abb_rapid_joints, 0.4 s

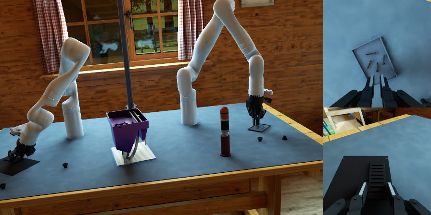R joints 21 59 42 115 8 37 -123, 340 -554 26, -41 -58 -71, -81 58 0, 43. L joints -47 34 13 118 -14 29 142, 277 645 49, 0 0 -100, 95 30 0, 12. Camera 1786 22 599, -96 8 -27, 11 99 -8
T_ROB_R: MoveAbsJ [21.4,59.2,41.7,114.6,8.3,36.9,-122.9], vmax, fine, tool0;
T_ROB_R: g_MoveTo 43.0;
T_ROB_L: MoveAbsJ [-46.6,34.1,12.6,118.4,-14.4,29.0,141.9], vmax, fine, tool0;
T_ROB_L: g_MoveTo 12.1;

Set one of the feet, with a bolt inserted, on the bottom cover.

T_ROB_R: MoveAbsJ [21.3,59.4,41.6,114.6,8.2,36.7,-122.9], vmax, fine, tool0;
T_ROB_R: g_MoveTo 33.4;
T_ROB_L: MoveAbsJ [-47.2,36.9,11.8,118.9,-16.3,25.7,143.7], vmax, fine, tool0;
